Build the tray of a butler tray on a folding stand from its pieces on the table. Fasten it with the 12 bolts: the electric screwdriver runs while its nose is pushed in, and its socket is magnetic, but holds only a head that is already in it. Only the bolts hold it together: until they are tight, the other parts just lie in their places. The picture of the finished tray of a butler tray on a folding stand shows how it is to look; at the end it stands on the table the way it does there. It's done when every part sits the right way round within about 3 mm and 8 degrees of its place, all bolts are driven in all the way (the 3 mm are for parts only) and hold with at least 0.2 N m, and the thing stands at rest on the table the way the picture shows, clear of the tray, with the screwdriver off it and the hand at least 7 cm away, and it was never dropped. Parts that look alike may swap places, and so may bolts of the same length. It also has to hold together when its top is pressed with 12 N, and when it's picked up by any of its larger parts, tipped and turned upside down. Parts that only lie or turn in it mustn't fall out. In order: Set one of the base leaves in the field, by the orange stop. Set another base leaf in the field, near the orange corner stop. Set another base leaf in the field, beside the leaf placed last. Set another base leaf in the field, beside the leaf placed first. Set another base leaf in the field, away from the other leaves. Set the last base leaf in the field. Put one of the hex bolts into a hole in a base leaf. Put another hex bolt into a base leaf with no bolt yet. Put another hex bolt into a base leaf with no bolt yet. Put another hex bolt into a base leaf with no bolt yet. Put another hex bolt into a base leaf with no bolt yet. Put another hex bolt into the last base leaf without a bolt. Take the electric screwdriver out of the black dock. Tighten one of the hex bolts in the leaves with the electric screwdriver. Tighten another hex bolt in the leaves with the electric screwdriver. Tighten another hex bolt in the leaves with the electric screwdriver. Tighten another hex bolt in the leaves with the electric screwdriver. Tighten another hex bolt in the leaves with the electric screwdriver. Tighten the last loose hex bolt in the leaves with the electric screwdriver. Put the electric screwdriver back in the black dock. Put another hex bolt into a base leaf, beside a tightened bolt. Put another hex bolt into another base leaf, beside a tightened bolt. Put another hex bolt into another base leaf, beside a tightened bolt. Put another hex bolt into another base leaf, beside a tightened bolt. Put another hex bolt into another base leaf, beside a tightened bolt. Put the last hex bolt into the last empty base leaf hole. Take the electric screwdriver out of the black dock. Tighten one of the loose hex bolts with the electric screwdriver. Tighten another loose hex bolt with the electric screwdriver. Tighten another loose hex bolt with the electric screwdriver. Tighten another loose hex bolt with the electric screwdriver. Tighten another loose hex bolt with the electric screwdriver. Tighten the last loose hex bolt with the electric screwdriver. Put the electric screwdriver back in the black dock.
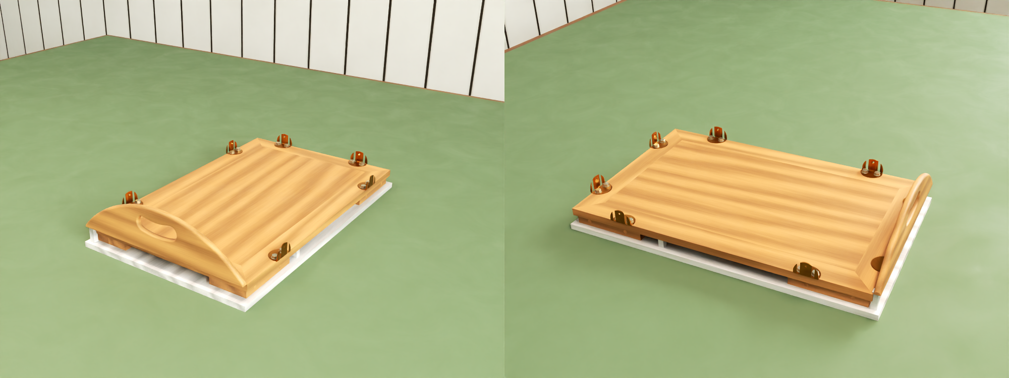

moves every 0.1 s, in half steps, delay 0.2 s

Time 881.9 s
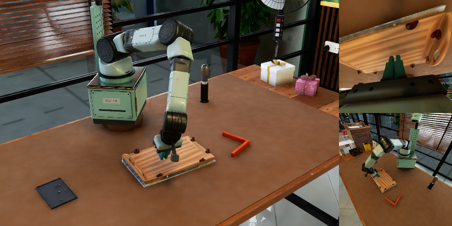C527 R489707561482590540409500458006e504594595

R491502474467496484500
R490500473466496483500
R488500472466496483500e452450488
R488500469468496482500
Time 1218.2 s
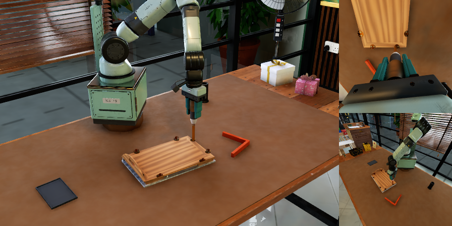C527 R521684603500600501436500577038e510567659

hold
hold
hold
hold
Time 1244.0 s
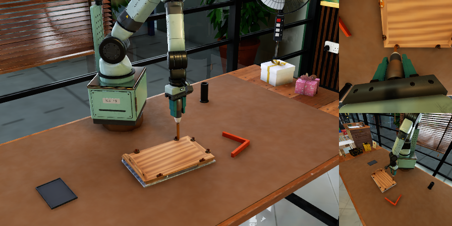C527 R505684607500600500424500435038e495553642

hold
hold
R499506502
hold
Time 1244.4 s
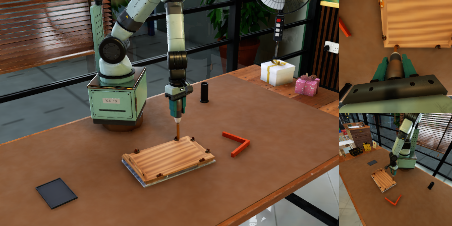C527 R505684607500600501424500435038e495553642

hold
R500504500
hold
hold
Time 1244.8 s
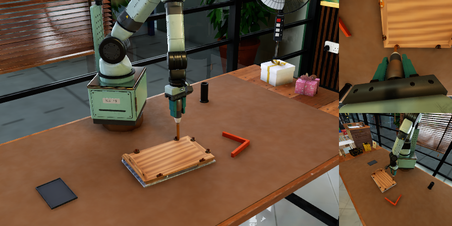C527 R505685607500600500424500435038e495553642

R499506502
hold
hold
hold
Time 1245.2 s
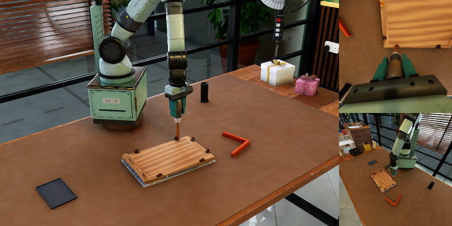C527 R505685608500600500424500435038e495553642

hold
hold
R500506500
hold
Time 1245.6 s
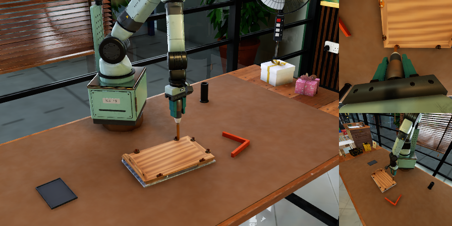C527 R505685607500600500424500435038e495553642

hold
hold
Re517510514
hold
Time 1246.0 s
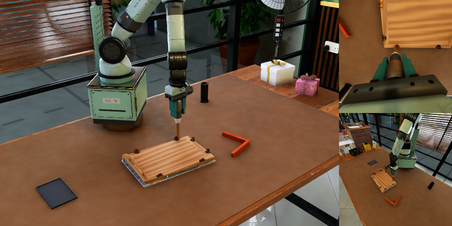C527 R505685607500600500424500435038e495553642

hold
hold
hold
hold
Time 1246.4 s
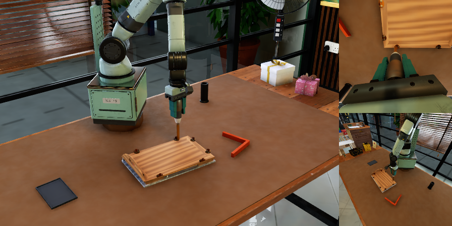C527 R505685607500600500424500435038e497554644

R499502502500496500500
R499496502500490500500
R499484502
R499472502
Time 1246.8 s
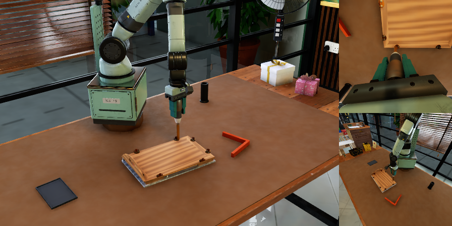C527 R505685607500600500424500435038e496554644

R499474502
R500486500
hold
hold
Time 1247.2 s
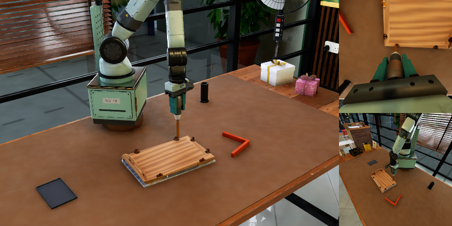C527 R505681608500600500427500432038e493551647

R500498500
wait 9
R501496498
R501494498
R502490497
R503484492
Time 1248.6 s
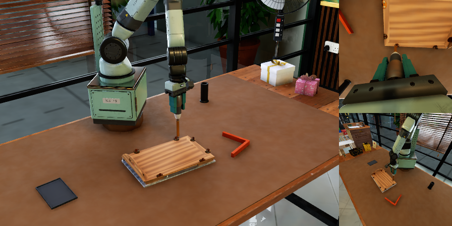C527 R505680608500600500427500432038e493551647

R507478483
R515476472
R522472452
R524468431
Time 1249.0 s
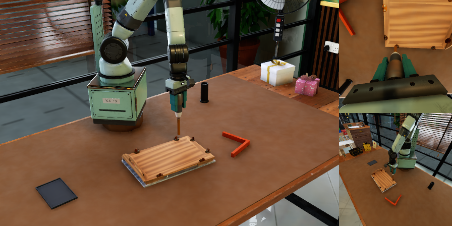C527 R506677605500600500427500432038e492551648

R505468417
R466478420500502500500
R432490427500504500500
R416498432500504500500
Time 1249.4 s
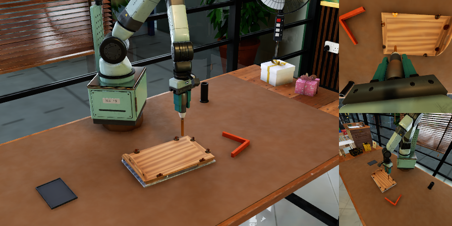C527 R509671591499600500427500432038e494552645

R407502438502504501500
R402502447
R403506470500502500500
R405516506500502500500
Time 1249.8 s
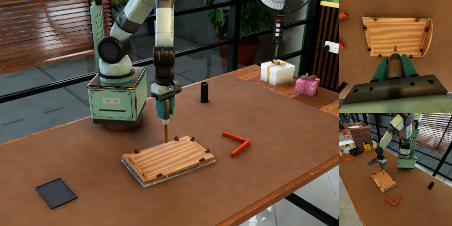C527 R491671577499600502425501434038e490552632

R416526538502502501500
R434532551502502501500
R454530543
R477528525
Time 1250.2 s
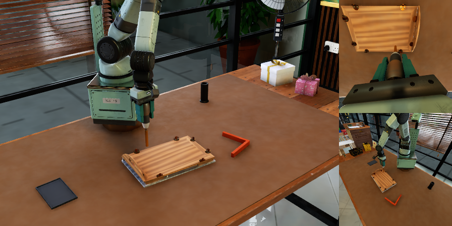C527 R472675579499600502424501435038e483550624

R492524511
R498520506
R499510502
R499502502
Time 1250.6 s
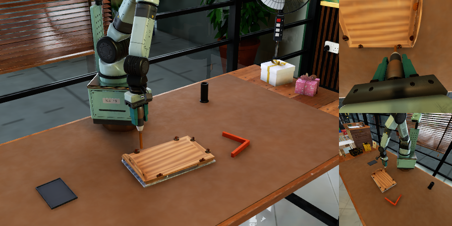C527 R467681584499600502423501436038e480550620

R500500500
hold
hold
hold
hold
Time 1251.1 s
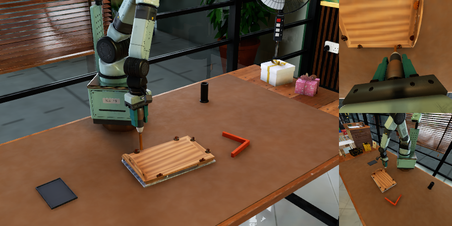C527 R467682584499600502423501436038e480551618

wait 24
R498498499
R497496498
R493496495
R491498496
R491498496
R492500497
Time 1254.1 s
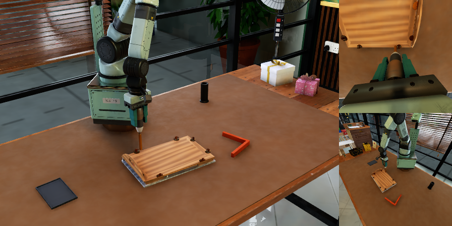C527 R467682584499600502423501436038e480551618

R494500498
R496500499
R497498500
R497498500
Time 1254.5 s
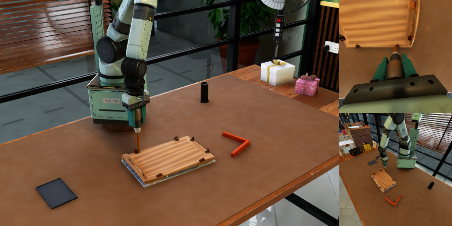C527 R465682583499600502423501436038e479551617

hold
hold
R500500500
hold
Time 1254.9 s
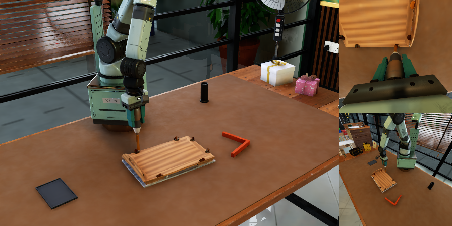C527 R465682583499600502423501436038e479551617

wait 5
R499498502
hold
R499498502
hold
hold
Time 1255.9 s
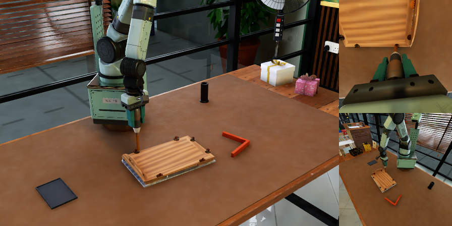C527 R464682583499600502423501436038e479551617

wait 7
R500500500
R500504500
R500506500
R500506500
R500506500
R500506500
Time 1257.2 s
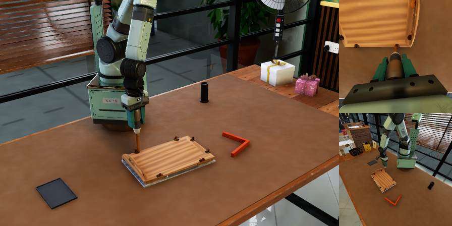C527 R464683583499600502424501436038e479551616

R500506500
hold
hold
hold
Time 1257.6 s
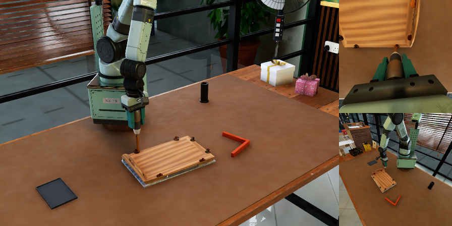C527 R464684583499600502423501436038e479552615

R499504502
hold
R500504500
R502506501
hold
